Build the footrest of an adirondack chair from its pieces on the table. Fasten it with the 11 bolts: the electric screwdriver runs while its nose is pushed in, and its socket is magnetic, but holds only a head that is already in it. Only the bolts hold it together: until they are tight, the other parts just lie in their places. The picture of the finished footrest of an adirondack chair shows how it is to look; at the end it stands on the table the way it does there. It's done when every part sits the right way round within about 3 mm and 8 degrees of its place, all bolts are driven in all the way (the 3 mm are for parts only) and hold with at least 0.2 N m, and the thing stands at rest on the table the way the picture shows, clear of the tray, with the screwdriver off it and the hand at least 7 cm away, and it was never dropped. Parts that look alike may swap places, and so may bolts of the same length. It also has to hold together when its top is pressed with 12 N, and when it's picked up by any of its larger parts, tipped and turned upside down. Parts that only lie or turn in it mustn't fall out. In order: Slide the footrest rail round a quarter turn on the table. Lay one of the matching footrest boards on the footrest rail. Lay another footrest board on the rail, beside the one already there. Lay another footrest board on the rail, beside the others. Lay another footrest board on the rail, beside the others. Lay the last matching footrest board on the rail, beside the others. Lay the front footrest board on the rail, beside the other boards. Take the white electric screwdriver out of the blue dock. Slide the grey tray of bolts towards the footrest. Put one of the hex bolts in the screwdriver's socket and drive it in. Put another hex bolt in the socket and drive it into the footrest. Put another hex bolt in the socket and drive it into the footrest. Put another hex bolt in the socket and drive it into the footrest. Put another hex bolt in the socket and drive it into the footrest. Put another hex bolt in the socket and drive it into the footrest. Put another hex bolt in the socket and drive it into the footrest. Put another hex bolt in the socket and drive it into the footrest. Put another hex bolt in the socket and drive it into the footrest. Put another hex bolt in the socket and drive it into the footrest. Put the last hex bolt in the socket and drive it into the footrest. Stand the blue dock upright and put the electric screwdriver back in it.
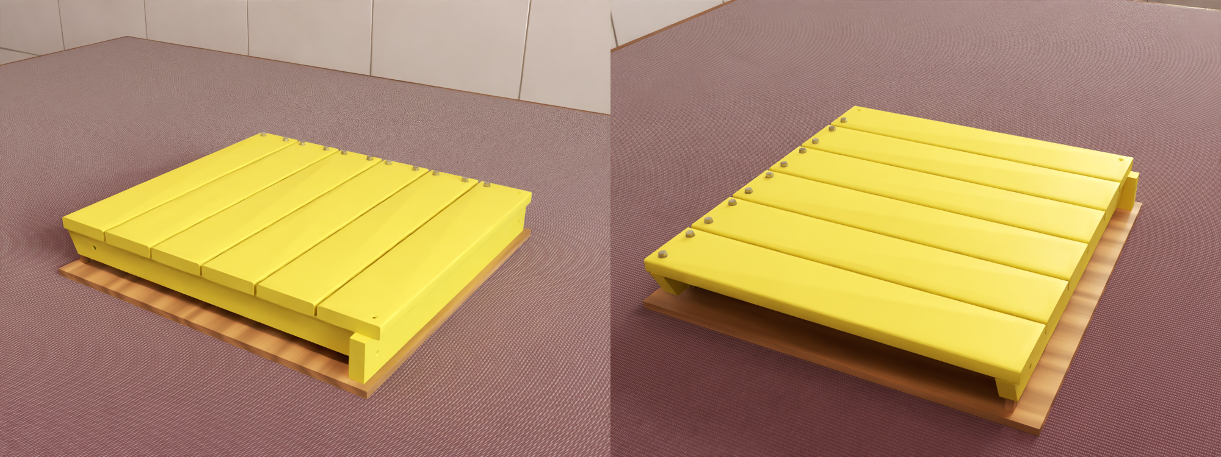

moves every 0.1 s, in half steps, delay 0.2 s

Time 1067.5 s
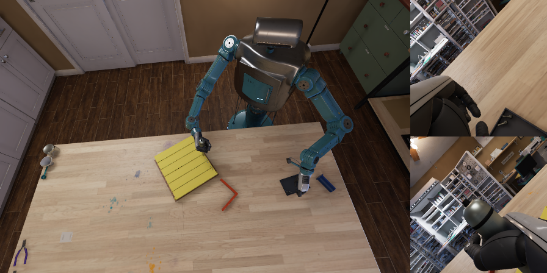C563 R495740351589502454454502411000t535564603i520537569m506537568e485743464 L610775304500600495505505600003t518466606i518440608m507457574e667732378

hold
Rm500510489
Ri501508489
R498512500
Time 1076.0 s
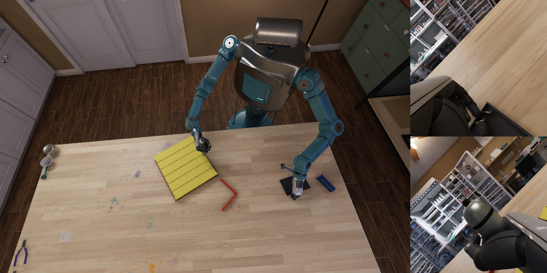C563 R495740351589502454454502411000t535564603i520537568m505537568e485743464 L607790301500600494503506600003t518466606i518441607m507457574e661740380

L500520500
Ri502508489 L498500500i499497503
L498500502i499497504
Li499497503
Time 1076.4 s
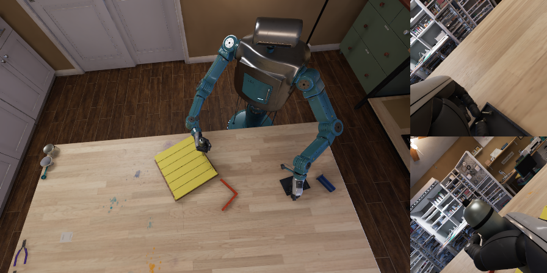C563 R495740352589502454454502411000t535564603i520537568m505537568e485743464 L607790301500600494502506600002t518466606i519441606m507457574e661741380

Li499497503
hold
hold
R500514500i501508489
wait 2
Lt500499500i500500501
L500508500i500501500
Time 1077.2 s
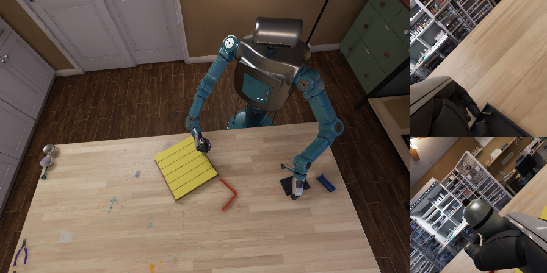C563 R495740351589502454454502411000t535564603i520537568m505537568e485743464 L607790301500600494503506600003t518466606i518440608m507457574e661740379

Lt500496498i501504498m500500498
L498508502t500495498i501505498m500500497
L498508502t500497499i500503499m500500497
Ri500508489 Lt500498500i500502500m500500497
Rm500510490 Lt500498500m500500497
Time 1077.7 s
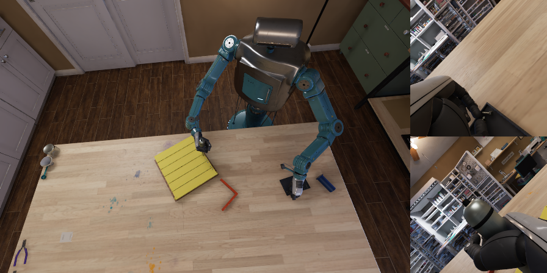C563 R496740351589502454454502411000t535564603i520537568m505537568e485743464 L607790301500600494503506600000t518462605i519445606m507457571e661741380

L500508500t500498499i500502500m500500497
Lt499502501i499497502m500500499
L500508500i499497503m500500506
L500502498500500500500t500502502i499496504
